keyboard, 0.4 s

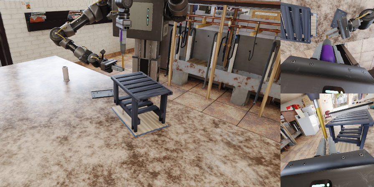R -100 440 1220, 86 9 -50, -50 0 -86, 11. L -93 265 1215, -4 100 -2, -41 0 91, 33. Base. Camera 624, 1 44 90, 100 -3 0

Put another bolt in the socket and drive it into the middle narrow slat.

R> a4 w2 i1 L> r2 w1 x33
